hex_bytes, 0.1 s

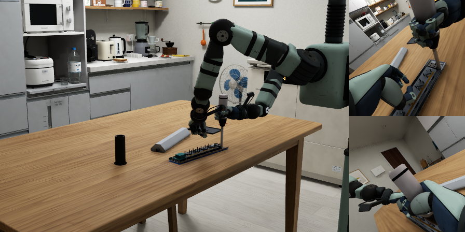R 189 397 1766, -36 -1 -93, -93 -3 36, 0, tips 12 42 99, 18 42 102, 4 30 98, -10 36 99. L 119 491 1738, 28 95 13, 42 0 -91, 2, tips 14 -29 91, 15 -50 92, 5 -37 62, -9 -34 56. Base. Camera 1326, 0 23 97, 100 -1 0

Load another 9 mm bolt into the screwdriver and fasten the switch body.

7FC800801800800800FFF800800800800800800800800800800800800800800800800800800F7A800800800800800800800800800800800800800800800
